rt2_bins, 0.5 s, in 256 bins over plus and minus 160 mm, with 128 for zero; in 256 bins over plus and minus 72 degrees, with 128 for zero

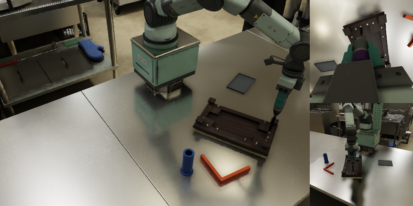R 562 116 205, -1 -1 -100, 33 -94 0, 33. Camera 972 -709 882, -63 42 -65, 56 83 0

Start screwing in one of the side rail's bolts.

0 128 128 137 128 128 128 255
